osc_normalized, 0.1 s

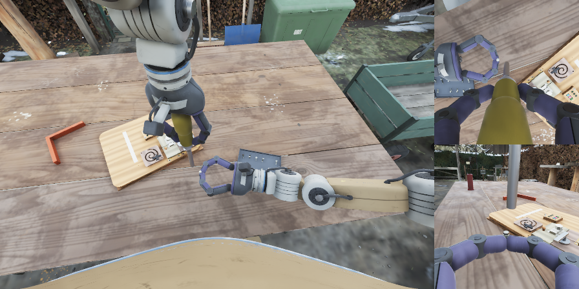R 305 49 99, 18 98 -7, 98 -18 0, 0, tips 0 -7 129, 0 6 130. L 311 65 258, -1 0 -100, 19 98 0, 22, tips 0 19 146, 0 -20 146. Base. Head 0 57. Camera 93 -1 572, 54 0 -84, 0 -100 0

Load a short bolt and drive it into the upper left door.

[-0.002, 0.009, 0.000, 0.015, 0.000, -0.002, 1.00, 0.000, 0.000, 0.000, 0.000, 0.000, 0.000, 0.001, -0.025, -0.023, 0.000, 0.000, 0.000, 0.89, 0.000, 0.000, 0.000, 0.000, 0.000, 0.000, 0.000, 0.000, 0.000, 0.000, 0.000]
